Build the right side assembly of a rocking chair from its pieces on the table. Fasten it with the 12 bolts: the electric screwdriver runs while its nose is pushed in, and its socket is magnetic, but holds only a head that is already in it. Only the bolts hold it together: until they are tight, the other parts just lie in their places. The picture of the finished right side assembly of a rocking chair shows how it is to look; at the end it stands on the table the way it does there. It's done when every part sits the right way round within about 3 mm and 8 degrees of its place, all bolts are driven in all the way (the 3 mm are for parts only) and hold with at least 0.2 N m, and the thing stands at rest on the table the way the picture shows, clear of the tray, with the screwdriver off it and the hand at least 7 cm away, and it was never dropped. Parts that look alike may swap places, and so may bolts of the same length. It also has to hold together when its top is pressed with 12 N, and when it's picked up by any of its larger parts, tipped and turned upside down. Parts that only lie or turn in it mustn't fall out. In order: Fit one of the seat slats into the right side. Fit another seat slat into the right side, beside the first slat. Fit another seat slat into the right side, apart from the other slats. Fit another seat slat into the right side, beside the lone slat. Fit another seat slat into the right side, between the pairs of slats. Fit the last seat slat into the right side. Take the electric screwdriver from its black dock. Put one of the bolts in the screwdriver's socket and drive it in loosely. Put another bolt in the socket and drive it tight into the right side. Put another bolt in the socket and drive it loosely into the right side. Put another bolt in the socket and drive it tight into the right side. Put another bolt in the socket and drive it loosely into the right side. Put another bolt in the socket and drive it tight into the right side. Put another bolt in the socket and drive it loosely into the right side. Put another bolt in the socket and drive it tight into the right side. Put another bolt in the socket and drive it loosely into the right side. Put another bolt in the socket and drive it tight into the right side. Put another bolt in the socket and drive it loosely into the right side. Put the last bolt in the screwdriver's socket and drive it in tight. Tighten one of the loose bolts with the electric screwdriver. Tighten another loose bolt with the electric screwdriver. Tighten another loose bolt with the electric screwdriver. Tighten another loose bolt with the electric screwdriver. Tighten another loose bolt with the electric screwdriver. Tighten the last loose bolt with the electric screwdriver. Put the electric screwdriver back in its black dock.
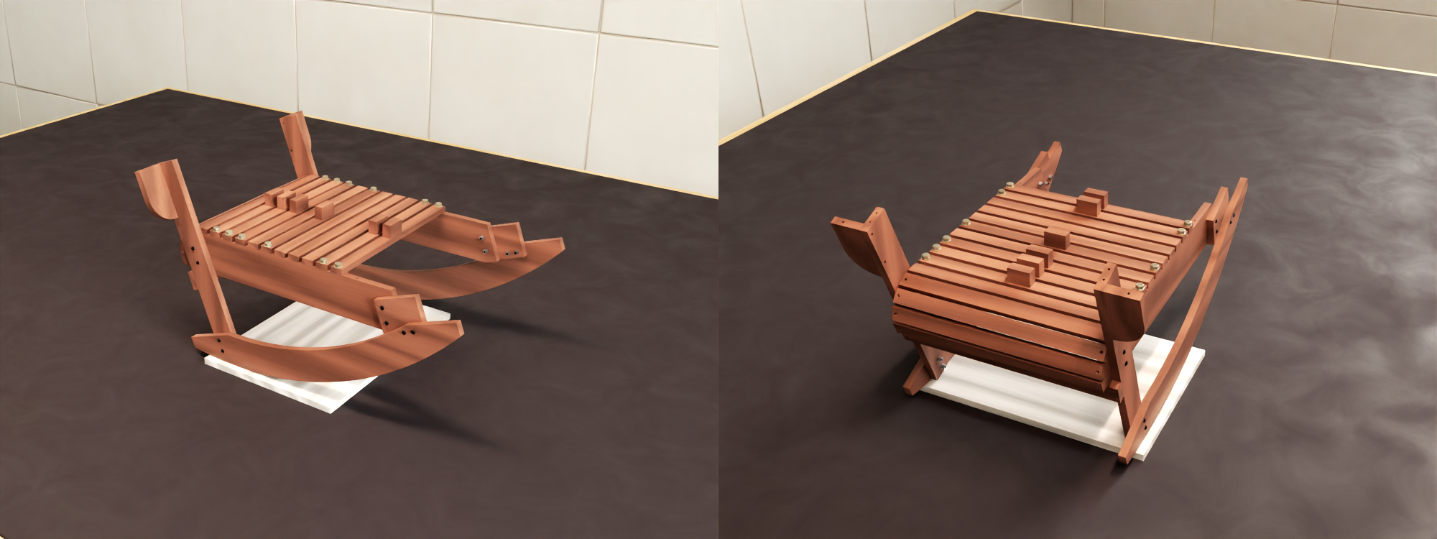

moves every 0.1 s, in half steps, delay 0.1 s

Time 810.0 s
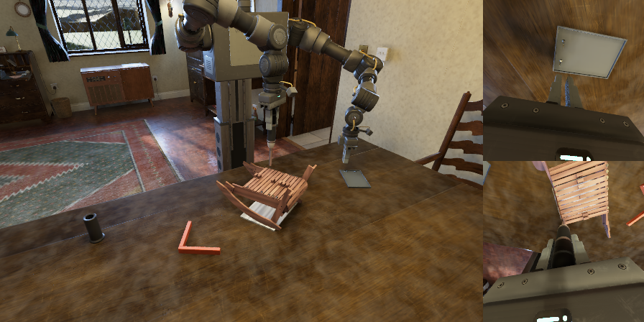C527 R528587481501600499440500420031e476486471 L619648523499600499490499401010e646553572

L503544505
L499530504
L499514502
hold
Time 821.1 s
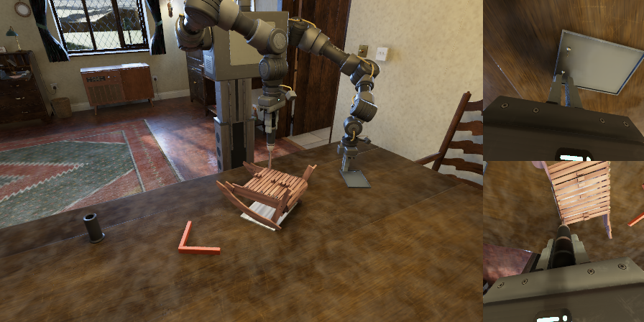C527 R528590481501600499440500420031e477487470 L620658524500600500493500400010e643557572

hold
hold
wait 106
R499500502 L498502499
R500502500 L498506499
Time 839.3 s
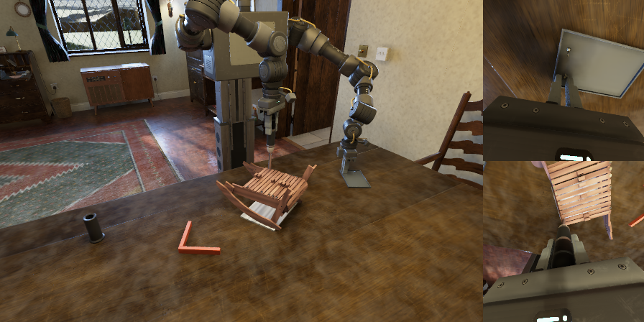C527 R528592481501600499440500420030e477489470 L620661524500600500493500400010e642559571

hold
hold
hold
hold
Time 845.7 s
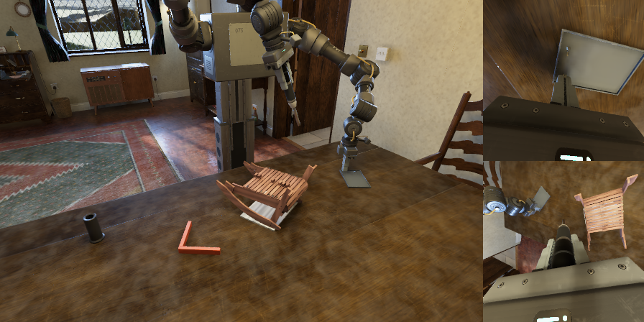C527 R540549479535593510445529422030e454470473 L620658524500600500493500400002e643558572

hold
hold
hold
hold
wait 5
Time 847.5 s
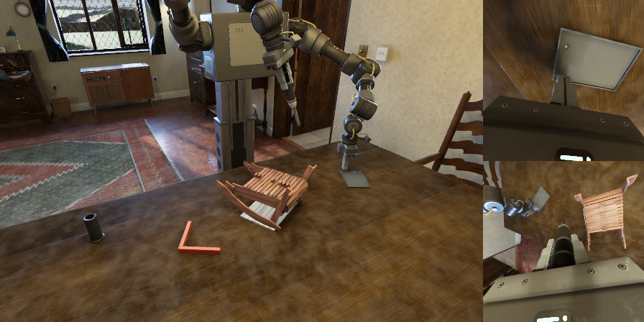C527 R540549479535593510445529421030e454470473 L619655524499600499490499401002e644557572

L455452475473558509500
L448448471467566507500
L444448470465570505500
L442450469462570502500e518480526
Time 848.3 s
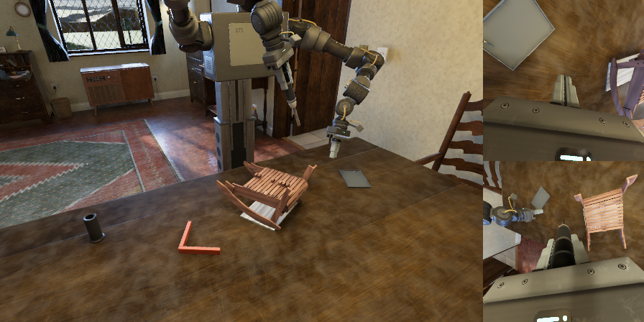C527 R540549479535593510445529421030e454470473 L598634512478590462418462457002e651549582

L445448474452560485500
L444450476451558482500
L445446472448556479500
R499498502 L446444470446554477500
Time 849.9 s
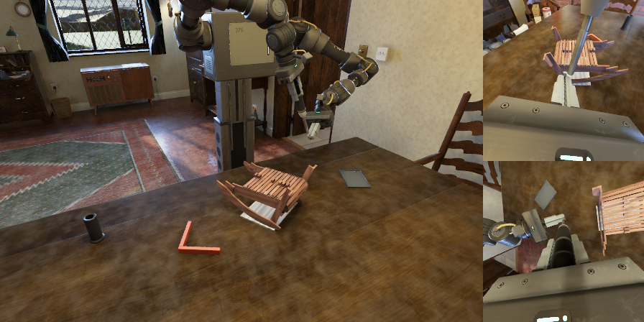C527 R553563494535593510445529421030e472477472 L569604497455547424423523559002e649558588

hold
hold
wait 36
L499500502
L498500506
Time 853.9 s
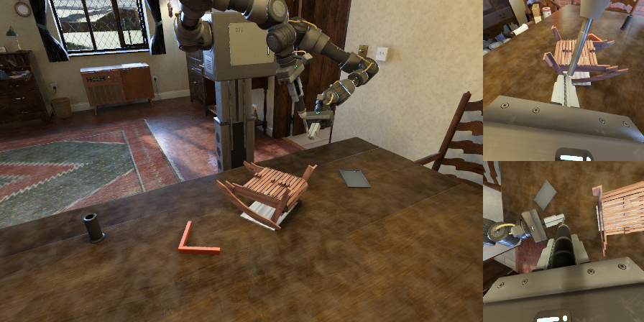C527 R553564494535593510445529421030e472478472 L569605497455547424423523559002e649558588

L495498509
L495498509
L496500507
L497498503
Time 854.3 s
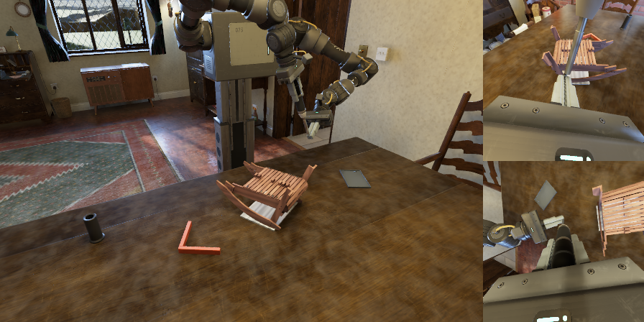C527 R553564494535593510445529421030e472478472 L568604498455547424423523559002e649558589

L498496501
L498494499
L498496499
L496496499
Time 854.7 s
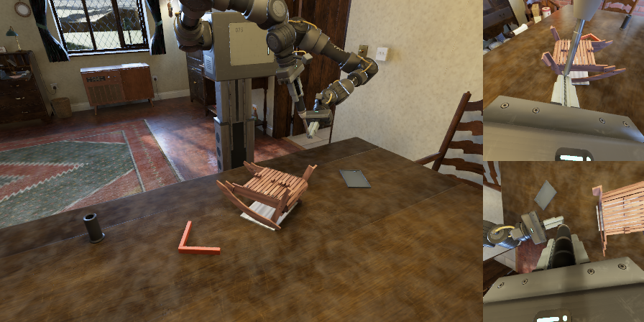C527 R553564494535593510445529421030e472478472 L568604498455547424423523559002e649558589

L496496501502504501500
L496496501506518502500
L496496499510532503500
L499496498513538504500
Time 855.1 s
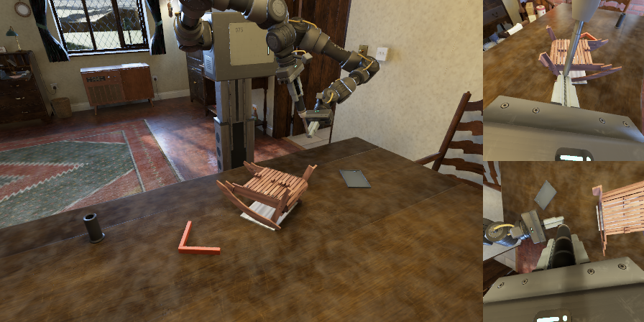C527 R553563494535593510445529421030e472478472 L567604498449549429428521566002e650556588

R502500501 L500496500515538504500
L499496502515540506500
L498496501513540506500
L498498501513538504500
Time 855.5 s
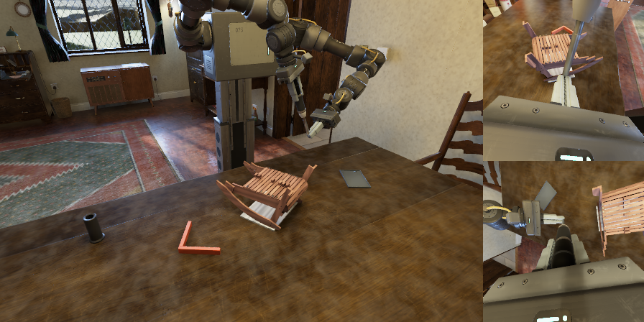C527 R553563494535593509445529421030e472477472 L567603498431553451449511585002e652547581

L496498499513538504500
L496500499513538504500
L498500499513538504500
L498500499515538504500
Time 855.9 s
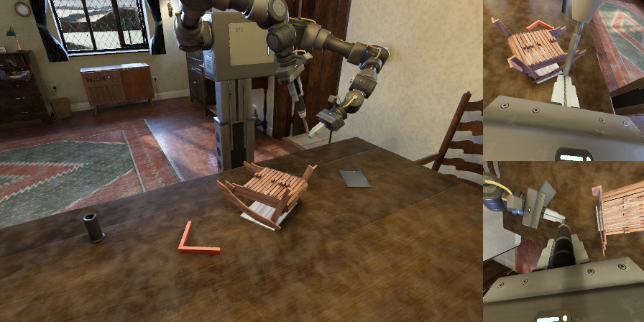C527 R553564494535593509445528421030e472477472 L567603498419554477474501596002e649542570

L500500500515538504500
L500500500513538504500
L498500501513540504500
L498500501513540504500
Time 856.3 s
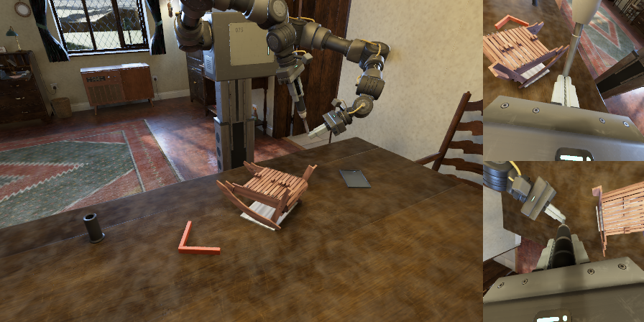C527 R553564494535593509445528421030e472477472 L567603498415552505501491600001e642537554

L498500501513538504500
L498502501514538502500
L498502501512534501500
L498500499506522500500
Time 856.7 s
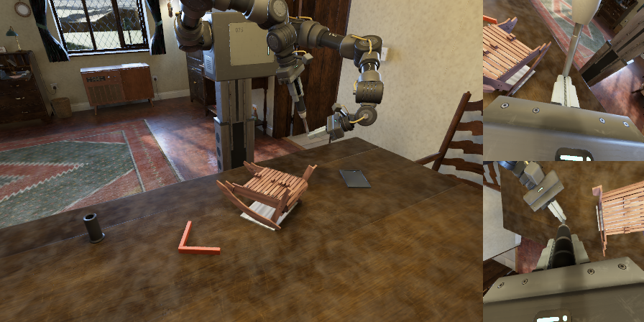C527 R553564494535593510445529421030e472478472 L567603498418548530525482595002e626530536

L499498502
hold
hold
hold
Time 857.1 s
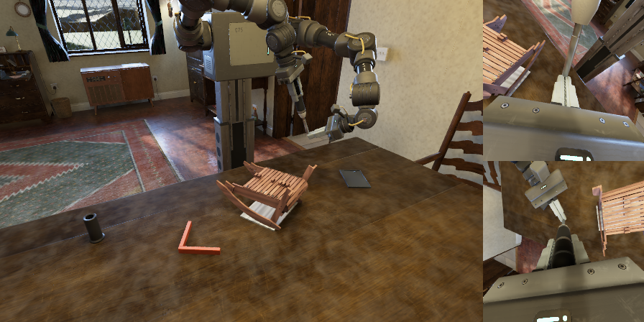C527 R553564494535593510445529421030e472478472 L567603498421547539533479592001e618528529

hold
hold
hold
hold
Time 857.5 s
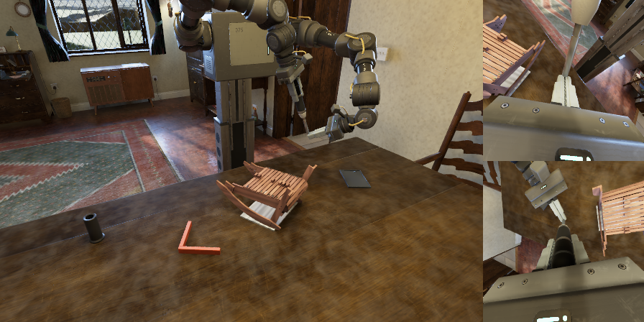C527 R553564494535593510445529421030e472478472 L567603498421548539533479592001e618528529

hold
hold
hold
hold
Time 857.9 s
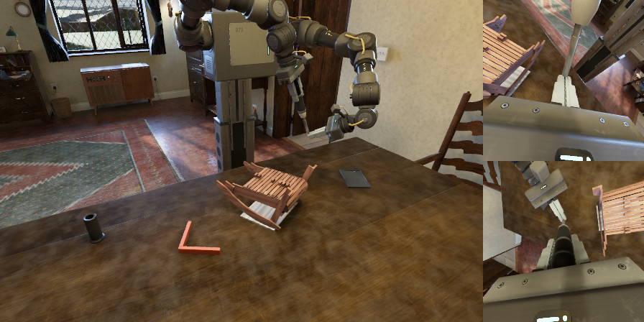C527 R553564494535593510445529421030e472478472 L567603498421547539534479592001e618528529

hold
hold
hold
hold
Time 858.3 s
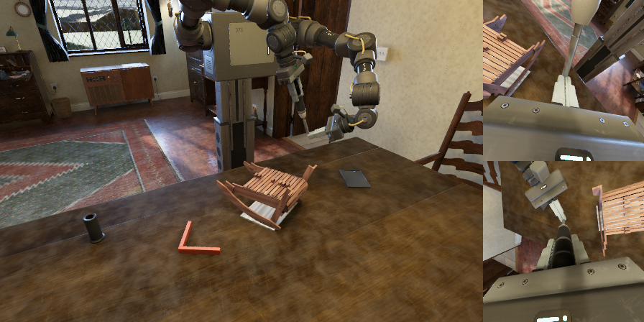C527 R553564494535593510445529421030e472478472 L567603498421548539534479592000e618528529

hold
hold
hold
hold
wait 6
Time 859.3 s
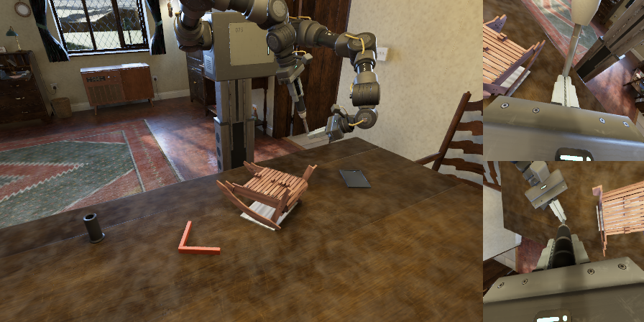C527 R553564494535593510445529421030e472478472 L567603498421547539534479592001e618528529

hold
hold
hold
hold
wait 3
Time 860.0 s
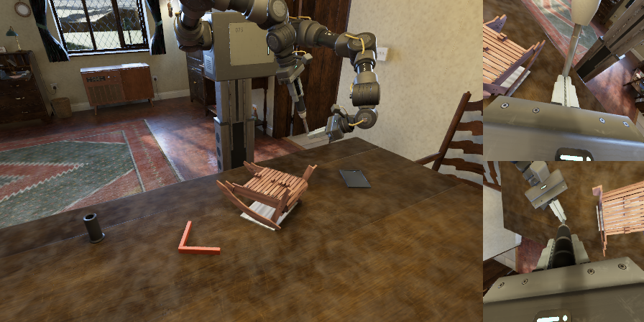C527 R553564494535593510445529421030e472478472 L567603498421547539534479592001e618528529

hold
hold
L498500499500500500514
L498500501500500500509
hold
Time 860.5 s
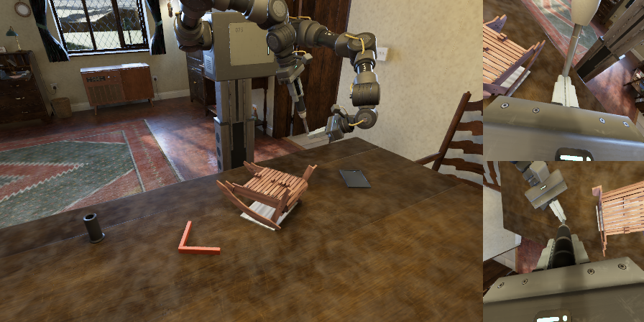C527 R553564494535593510445529421030e472478472 L567603498421547539534479592002e618528529

L500500500
hold
hold
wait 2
L504500499
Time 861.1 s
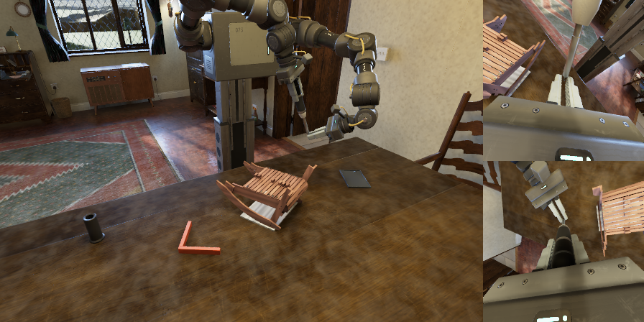C527 R553564494535593510445529421030e472478472 L567603498421547539534479592010e618528529

L520498495e502492501
R496496499 L538500492505496497500
R486488492499500502500e488484505 L550510493517486482500
R469484477498500506500 L551520502530476467500
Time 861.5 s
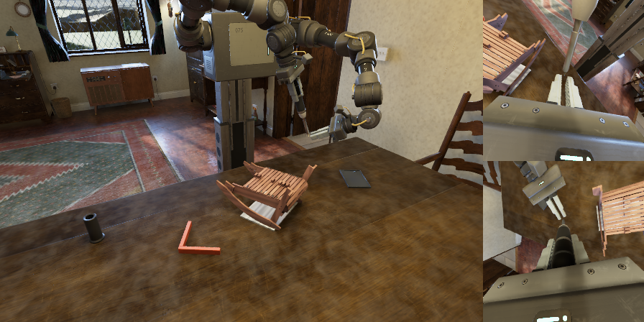C527 R553564494535593510445529421030e472478472 L571603497421548539533478592010e618527529

R446492454497500510500 L549528512539466457500
R427504436496500513500 L544532521545458452500
R413508424495500517500 L543536525547454451500
R410508423493500517500e452486499 L543536525545452450500
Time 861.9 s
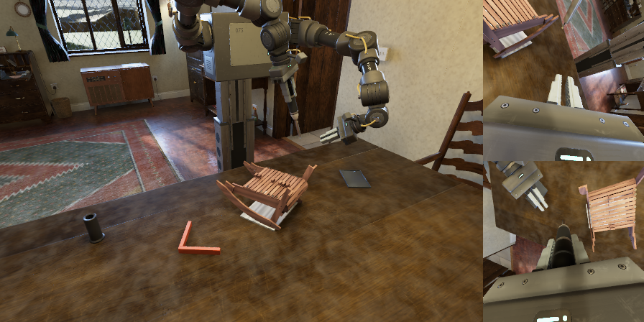C527 R545562487530595509444525421030e465475472 L580608498426557536508454588010e621527531

R413508426493500517500 L545536525541448451500
R417506427495500517500 L545534525538446453500
R415504426495500519500 L545534525538444454500
R414506428495500519500 L544534523535442456500
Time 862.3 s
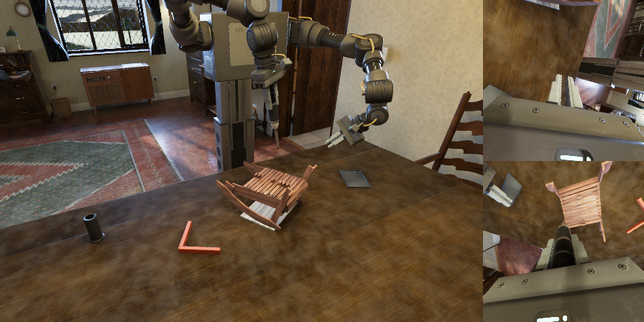C527 R525565470517598505442514420030e455473471 L590616504438572530453435560010e628530537

R414510428493500517500e479492502 L544532523533440457500
R423518433494500515500 L543532525528438458500
R442534448494500513500e487530486 L545532525526436459500
R463550469 L545534525525434461500
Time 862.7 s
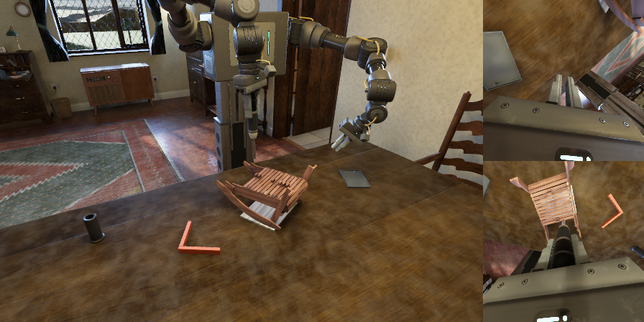C527 R508567455505600501440504420030e450472471 L599623509450583525418446517010e636533545

R482558484499500504500 L545534523523430463500
R492558492 L544534521519430462500
R498552499 L545534523517428463500
R501540502 L546534521514428466500
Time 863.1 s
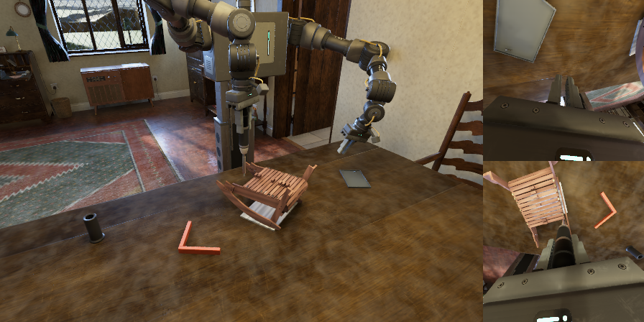C527 R502577450501600500440500420030e449481468 L607629513462591519409468473010e642537554

R501528502 L545534523511426468500e519514536
R501520502 L546532521509426469500
R500510500 L545532523504424470500
R500502500 L544532523502424471500
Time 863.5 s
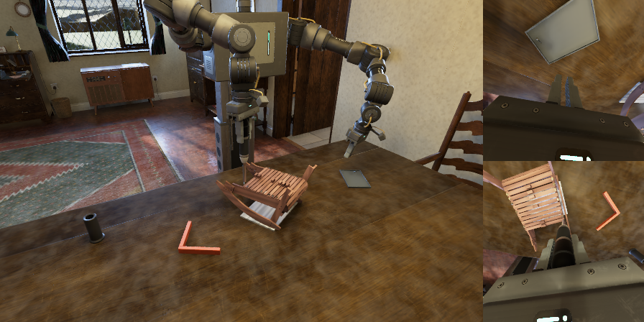C527 R502585450501600500441500420030e450486466 L617636517477597512431492428010e646541562

L542534522499424473500
L538534519496426476500
L531536515495438482500
L523542513496456486500
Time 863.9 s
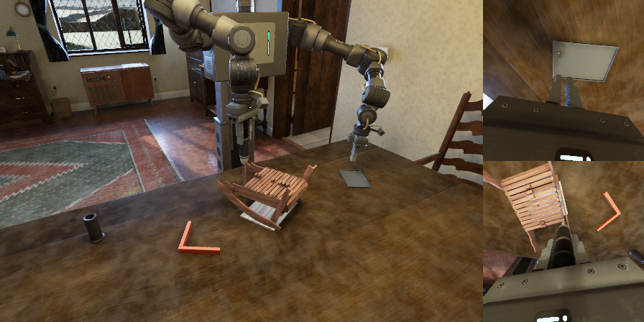C527 R503587450501600500441500420030e450487466 L627644522494600503484502401010e648546570

L514552508496478493500
L509554507499492498500
L503542503
L500526500
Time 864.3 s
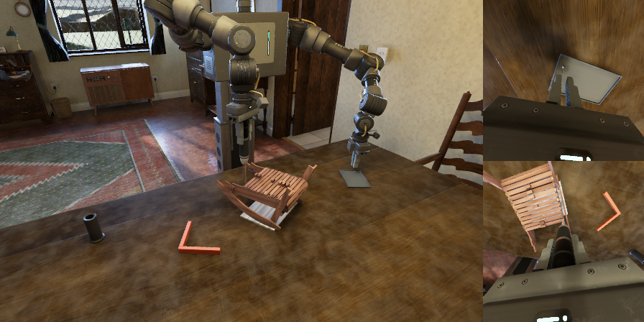C527 R503587450501600500441500420030e450486466 L630653524500600500505500400010e647552572

L500512500
hold
hold
hold
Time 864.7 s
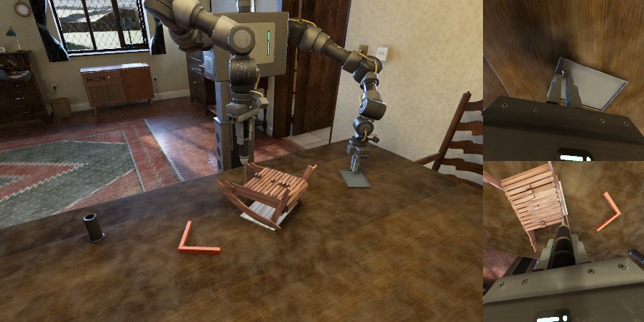C527 R503587450501600500441500420030e450486466 L631658524500600501505501400010e646554572

hold
hold
hold
hold
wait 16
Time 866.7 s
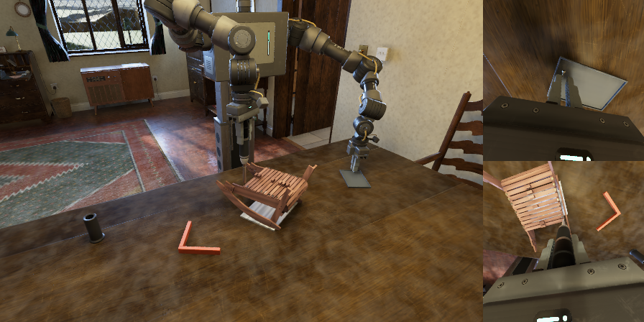C527 R503587450501600500441500420030e450486466 L631658524500600500505500400010e646554572

hold
hold
hold
hold
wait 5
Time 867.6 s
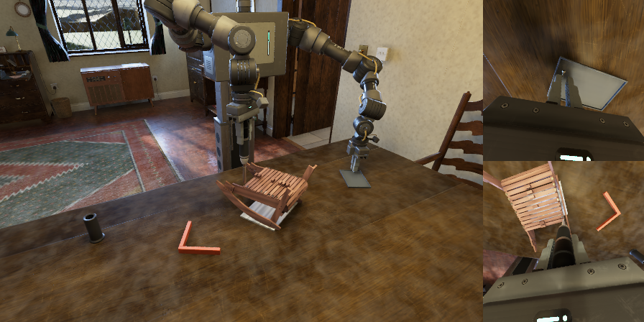C527 R503587450501600500441500420030e450486466 L631658524500600500505500400010e646554572

hold
hold
hold
hold
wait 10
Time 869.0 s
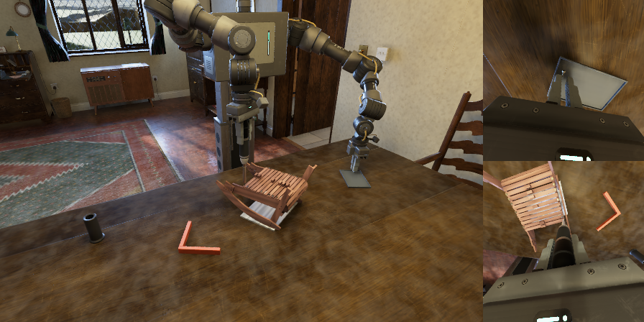C527 R503587450501600500441500420030e450486466 L631658524500600500505500400010e646554572

hold
hold
hold
hold
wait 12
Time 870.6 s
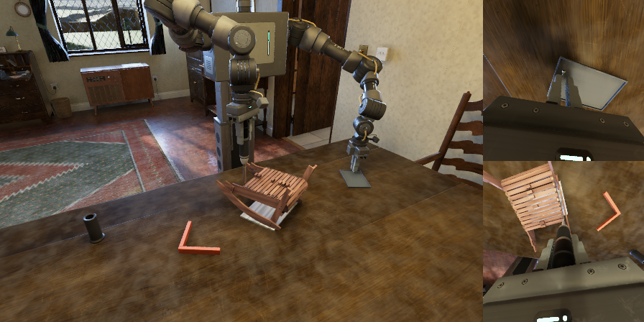C527 R503587450501600500441500420030e450486466 L631658524500600500505500400010e646554572

hold
hold
hold
hold
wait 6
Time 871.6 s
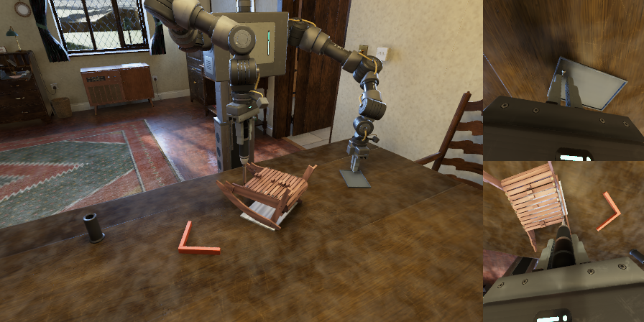C527 R503587450501600500441500420030e450486466 L631658524500600500505500400010e646554572

hold
hold
hold
hold
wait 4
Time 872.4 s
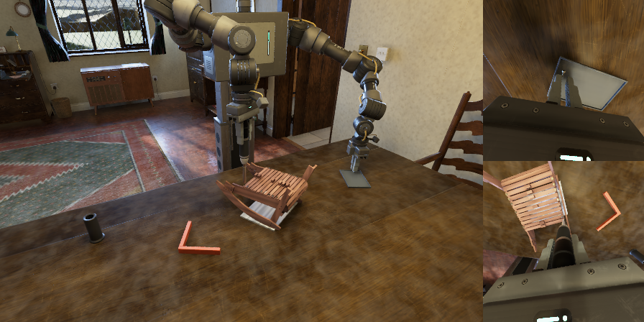C527 R503587450501600500441500420030e450486466 L631658524500600500505500400010e646554572

R499500504
R498502506e497510497
hold
R498500501e493516496
R498502499
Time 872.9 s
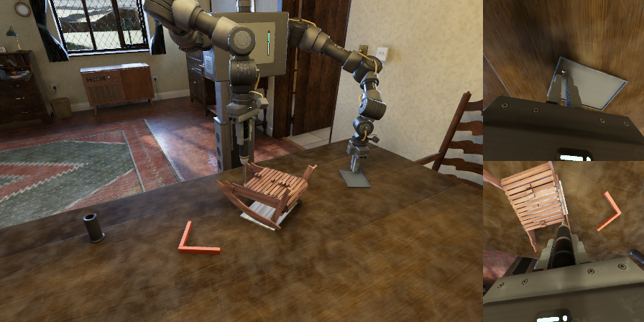C527 R503587451501600500441500420030e450488465 L631658524500600500505500400010e646553572

hold
R500500500
hold
hold
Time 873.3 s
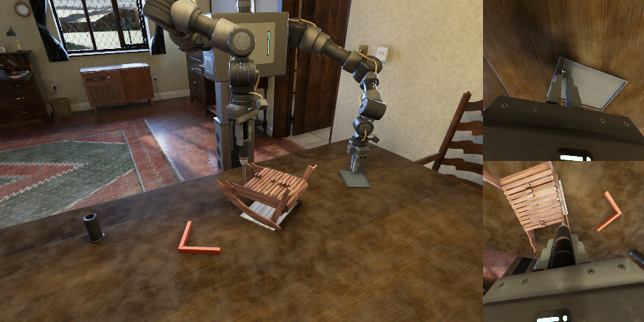C527 R502588450501600500441500420030e449490465 L631658523500600500505500400010e646554572

R499498502
hold
R499500502
R500500500
hold
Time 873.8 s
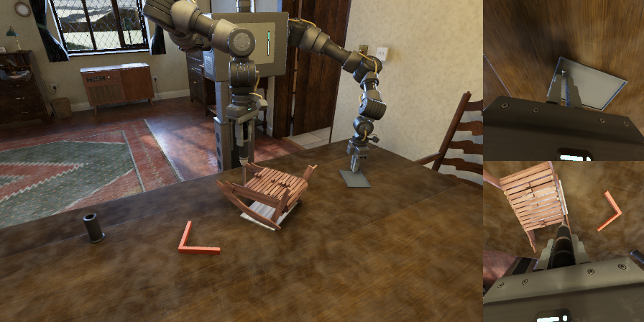C527 R502588451501600500441500420030e449490465 L631658524500600500505500400010e646554572

hold
hold
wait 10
R499500502
hold
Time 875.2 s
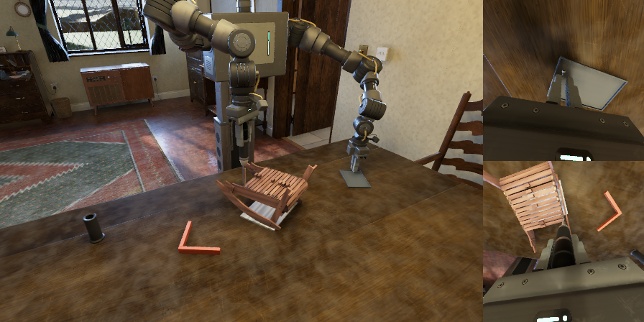C527 R502588451501600500441500420030e449490465 L631658524500600500505500400010e646554572

R501502502
hold
hold
R500500500
